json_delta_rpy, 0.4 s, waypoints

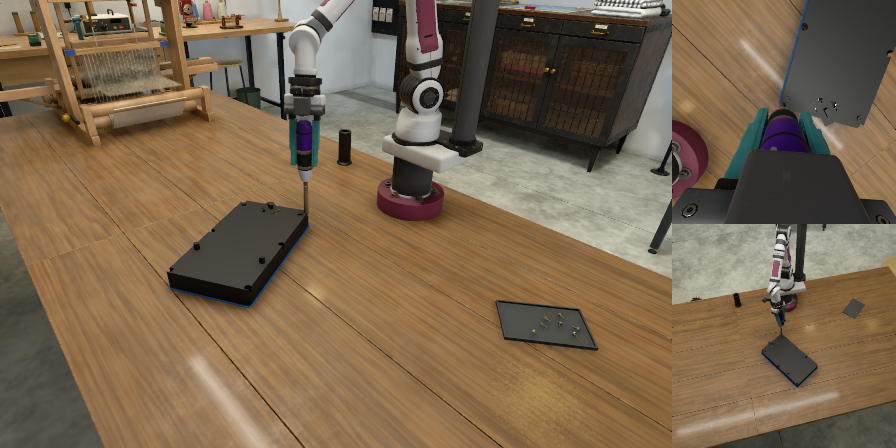R 275 -86 173, 15 14 -98, 66 -75 0, 34. Camera 803 615 538, -57 -64 -52, -75 66 1

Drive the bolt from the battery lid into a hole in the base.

{"arm": {"position": {"x": -0.7, "y": 0.6, "z": -4.5}, "rotation": {"roll": 0.0, "pitch": 0.1, "yaw": -0.1}, "grip": 0.30}}
